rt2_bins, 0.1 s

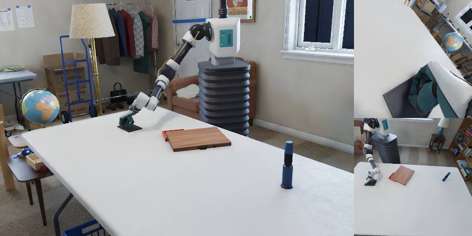R 246 -683 0, -2 -3 -100, -46 -89 4, 0, tips 17 41 105, 19 54 107, 6 44 67, -10 42 59, -21 40 54. Base. Camera 2347 -584 692, -95 10 -29, 12 99 -4

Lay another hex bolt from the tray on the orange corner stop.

0 128 128 131 128 128 128 255 128 128 128 128 128 128 128 128 128 128 128 128 128 128 128 128 128 128
